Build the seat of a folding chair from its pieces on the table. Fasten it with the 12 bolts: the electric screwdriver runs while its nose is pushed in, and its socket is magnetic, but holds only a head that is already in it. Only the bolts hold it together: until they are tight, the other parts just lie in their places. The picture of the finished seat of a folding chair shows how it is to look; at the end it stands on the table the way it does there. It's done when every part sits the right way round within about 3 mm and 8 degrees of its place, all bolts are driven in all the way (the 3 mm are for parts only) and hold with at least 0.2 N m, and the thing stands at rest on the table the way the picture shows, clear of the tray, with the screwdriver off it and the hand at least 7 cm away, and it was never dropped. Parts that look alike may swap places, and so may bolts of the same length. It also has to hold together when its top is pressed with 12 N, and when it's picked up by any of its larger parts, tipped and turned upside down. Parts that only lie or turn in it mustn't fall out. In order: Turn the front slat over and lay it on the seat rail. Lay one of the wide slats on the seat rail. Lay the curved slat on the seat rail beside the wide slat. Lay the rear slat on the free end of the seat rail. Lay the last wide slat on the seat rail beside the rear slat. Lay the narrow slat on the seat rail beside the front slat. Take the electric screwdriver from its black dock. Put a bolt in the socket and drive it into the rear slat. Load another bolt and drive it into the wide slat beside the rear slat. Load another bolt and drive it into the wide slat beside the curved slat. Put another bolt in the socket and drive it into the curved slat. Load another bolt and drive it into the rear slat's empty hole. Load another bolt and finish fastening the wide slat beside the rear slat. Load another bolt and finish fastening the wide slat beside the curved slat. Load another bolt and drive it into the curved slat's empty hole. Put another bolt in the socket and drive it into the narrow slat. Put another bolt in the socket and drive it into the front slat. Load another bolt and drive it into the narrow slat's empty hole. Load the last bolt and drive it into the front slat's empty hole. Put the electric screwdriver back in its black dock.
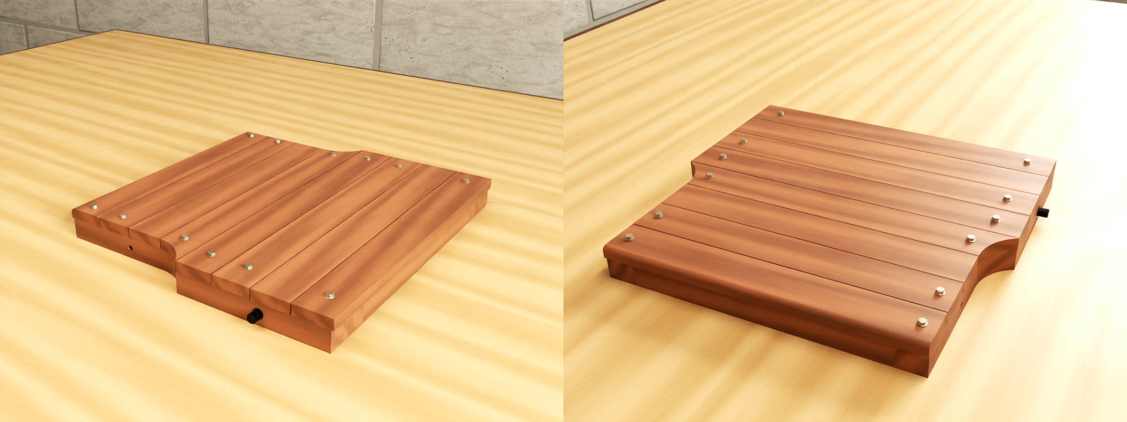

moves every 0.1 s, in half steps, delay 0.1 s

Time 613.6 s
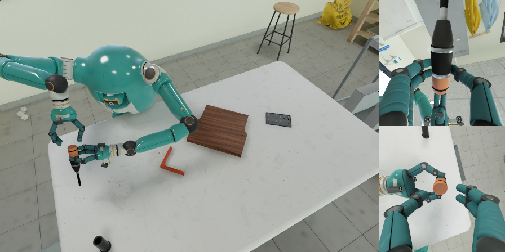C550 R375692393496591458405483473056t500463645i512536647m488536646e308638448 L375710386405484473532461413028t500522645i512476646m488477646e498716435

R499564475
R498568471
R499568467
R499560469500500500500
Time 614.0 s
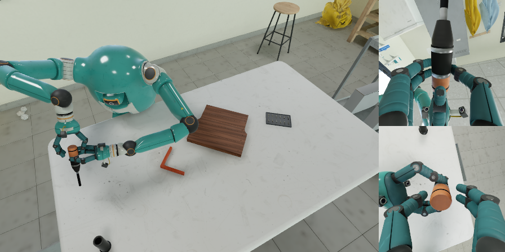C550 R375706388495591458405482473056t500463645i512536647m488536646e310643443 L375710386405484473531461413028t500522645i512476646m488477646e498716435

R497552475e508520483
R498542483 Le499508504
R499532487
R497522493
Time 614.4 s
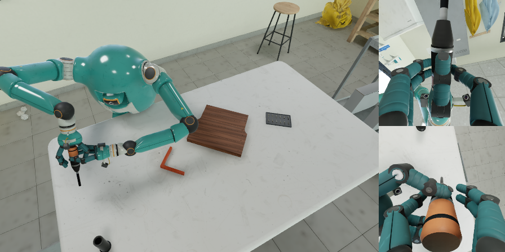C550 R374718382495591458405482473056t500463645i512536647m488536646e311650439 L375710386405484472532461413028t500522645i512476646m488477646e497717435

R499510496
R500506498
hold
hold
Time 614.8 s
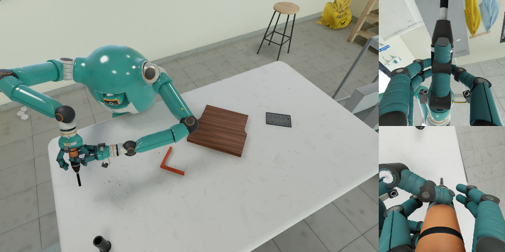C550 R374719382495591458405482473056t500463645i512536647m488536646e312650438 L375710386405484473532461413028t500522645i512477646m488477646e497717435

Rt500505500i500495500m500495500
Rt500512500i500488500m500488500
Rt500512500i500488500m500488500
Rt500512500i500488500m500488500
Rt500505499i500496499m500496499
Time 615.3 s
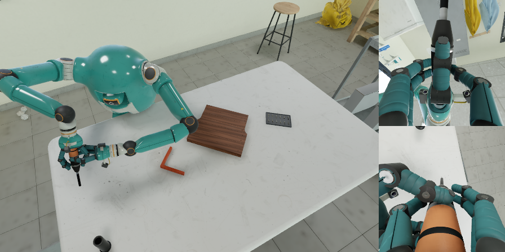C550 R374719382495591458405482473034t500474646i512525647m488525647e312650438 L375710386405484473532461413028t500522645i512477646m488477646e497717435

Rt500514495i500490496m500491497
Rt500518492i500487495m500488495
Rt500520492i500486495m500486495
Rt500522490i500484494m500484494
Rt500524489i500482493m500483494
Rt500526488i500480493m500481493
hold
Rm500481494
Rt500525489i500481493m500482494
Ri500482493
Ri500482494m500483494
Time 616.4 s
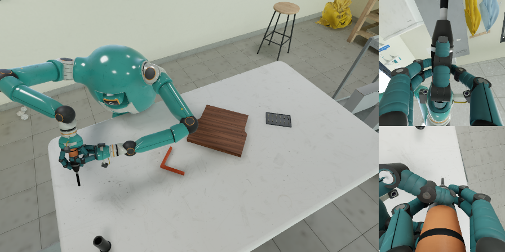C550 R374719382495591458405482473026t500477645i512520646m488521646e312650438 L375710386405484473531461413031t500523645i512475646m488476646e497717435

Rt500524490i500483494
Rm500484494
Rt500523490
Rt500523491i500484495m500484495
hold
Rm500485495
Rt500522491
Rt500521491i500485495
Rt500520492i500486495m500486495
Lm500526490
Rm500487495
hold
Ri500487496m500487496 Lt500477491i500521493m500520493
Lt500492497i500507498m500507498
Lt500501500i500499500m500499500
Rt500519492 Lt500502500i500498500m500498500
Lt500503500i500497500m500497500
Rt500519493 Lt500503500i500497500m500497500
R500498500 Lt500513500i500488500m500488500
Lt500515500i500487500m500487500
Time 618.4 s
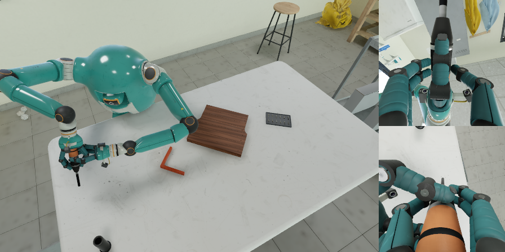C550 R374720382495591458405482473026t500477645i512520646m488521646e312650438 L375710386405484473532461413038t500527645i512472646m488472646e497717435

Li500490500
Rm500487496
Rt500518493
Rm500488496
hold
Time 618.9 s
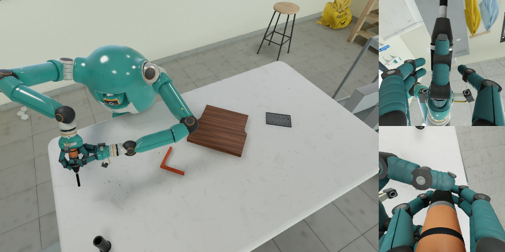C550 R374720382495591458405482473026t500477645i512520646m488521646e312650438 L375710386405484473532461413063t500541645i512460646m488460646e497717435

Ri500488496
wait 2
L502500500
L507502504
L517504506
L531506509
L543508511
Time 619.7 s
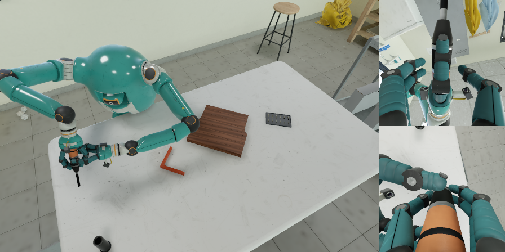C550 R374720382495591458405482473026t500477645i512520646m488521646e311650438 L379711387405484473532461413063t500541645i512460646m488460646e501716437

L554508514
L562510515
L568510517
L572510516
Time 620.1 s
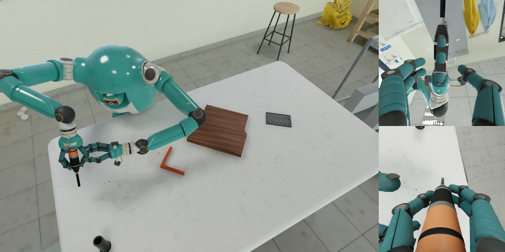C550 R374720382495591458405482473026t500477645i512520646m488521646e311650438 L392713390405484472532461413063t500541645i512460646m488460646e511711444

L582510510
R500498502500502500500 L587508504
R498494510503508497500 L592504499
R497490522508518493500 L595500496
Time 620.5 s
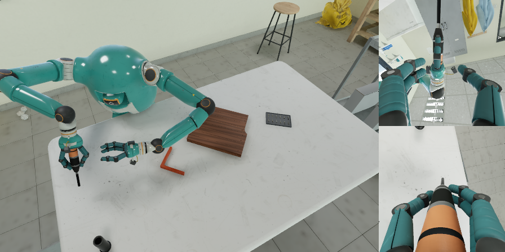C550 R374720382495591459404484475026t500477645i512520646m488521646e311650439 L410714391405484472532461413063t500541645i512460646m488460646e520700453

R494484536511532486500 L585498494
R491482549516544481500 L571498495
R490478563521556480500 L550498496
R489476571525566479500e486478519 L531498497
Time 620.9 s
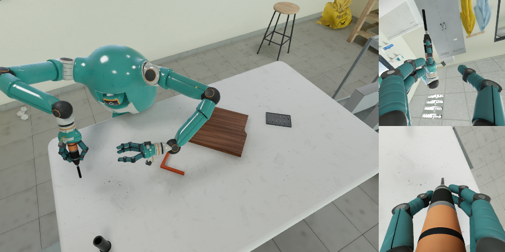C550 R373717391496595469400495500026t500477645i512520646m488521646e309649440 L425714390405484472532461413063t500541645i512460646m488460646e524693459

R488478575527570481500
R486480573526570485500
R488486565525562489500 L500500500
R492490556522554492500
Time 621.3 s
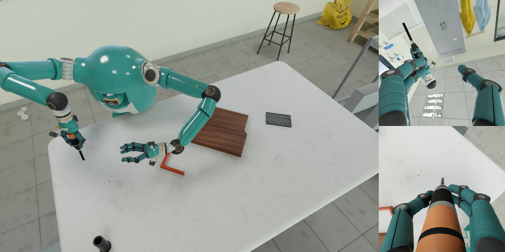C550 R370712409498600491415503553026t500477645i512520646m488521646e304645445 L428714390405484473531461413063t500541645i512460646m488460646e525692460

R495494542517540496500
R496496526511526496500
R497498512506514499500
R499498504e501492504
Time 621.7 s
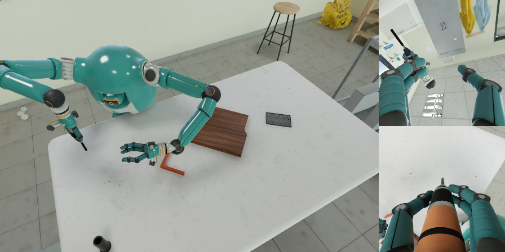C550 R369712415500600500429500571026t500477645i512520646m488521646e302644446 L428714390405484473531461413063t500541645i512460646m488460646e525692460

hold
hold
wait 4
B499501500
B495504500
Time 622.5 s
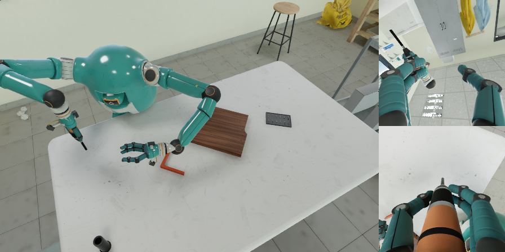C550 R369712415499600500429499571026t500477645i512520646m488521646e303643447 L428714390405484473531461413063t500541645i512460646m488460646e525692460

B488508500
B481512500
B474517500
B469521500
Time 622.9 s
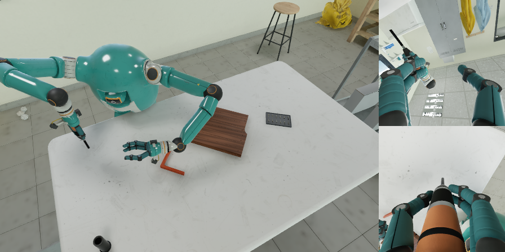C550 R373712421499600500429499571026t500477645i512520646m488521646e308643454 L432714396405484473531461413063t500541645i512460646m488460646e530692467

B464525500
B459528500
B454531500
B451533500
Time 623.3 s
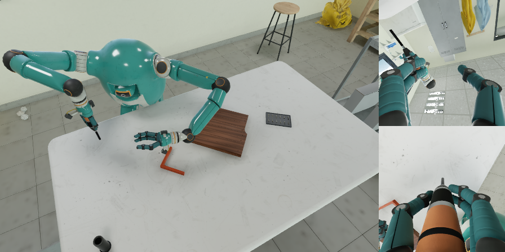C550 R384712434499600501429499571026t500477645i512520646m488521646e317643465 L443714408405484473531461413063t500541645i512460646m488460646e540692479

B448535499
B446537499
B445538500
B444538500
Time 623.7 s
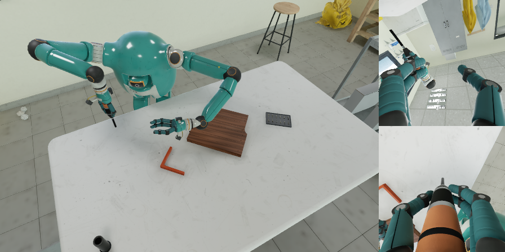C550 R403712458499600500429499571026t500477645i512520646m488521646e339643492 L462714433405484473531461413063t500541645i512460646m488460646e561692505

B445537500
B446537500
B448535500
B450533500
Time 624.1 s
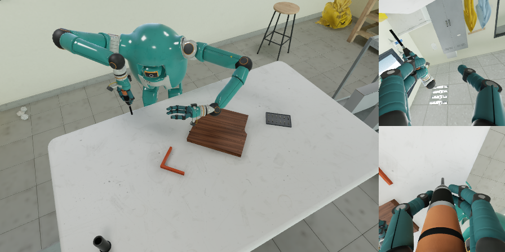C550 R421712480499600500429499571026t500477645i512520646m488521646e357643515 L480714455405484473531461413063t500541645i512460646m488460646e579692528

B454531500
B458529499
B463525499
B468522500
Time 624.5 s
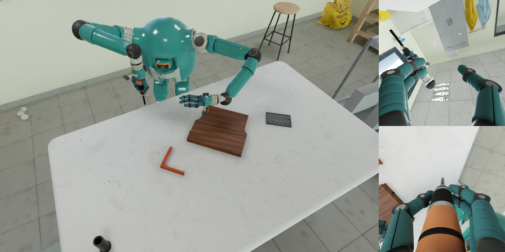C550 R435712497499600500429499571026t500477645i512520646m488521646e368643528 L493714472405484473531461413063t500541645i512460646m488460646e590692541

B474518500
B480513500
B487509500
B494505500
